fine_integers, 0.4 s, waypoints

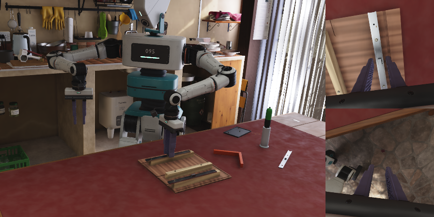R 411 -280 115, 1 0 -100, 37 -93 0, 30. L 496 183 49, 0 0 -100, -74 -67 0, 32. Base. Camera 1939 392 702, -94 -16 -29, -19 98 5
41104,-28045,11497,-30839,-5902,-91,3034,49630,18338,4859,28700,-12757,-72,3175,0,0,0

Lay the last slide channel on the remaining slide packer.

41103,-28045,11490,-30841,-5902,-90,3034,48961,20353,7171,28856,-12413,-47,2575,0,5,2
